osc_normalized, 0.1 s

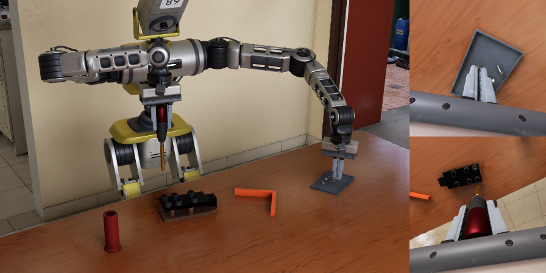R 404 -126 289, 0 0 -100, -10 -99 0, 32. L 484 452 43, 0 0 -100, -73 -68 0, 4. Base. Camera 1903 -668 916, -84 38 -39, 41 91 0

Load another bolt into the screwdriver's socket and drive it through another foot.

[0.000, 0.000, 0.000, 0.000, 0.000, 0.000, 0.61, -0.012, -0.090, 0.054, -0.081, 0.005, -0.046, 0.89, 0.000, 0.000, 0.000]
